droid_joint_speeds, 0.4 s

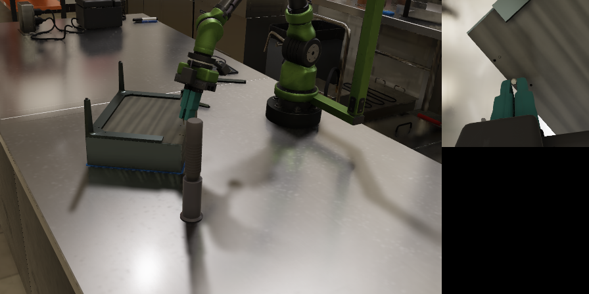R joints -10 15 -2 118 3 32 -32, 417 79 112, 32 13 -94, 39 -92 0, 6. Camera 977 1098 604, -49 -75 -44, -85 52 5

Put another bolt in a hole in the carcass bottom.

[-0.14, 0.12, 0.02, -0.11, -0.01, -0.12, 0.19, 1.00]
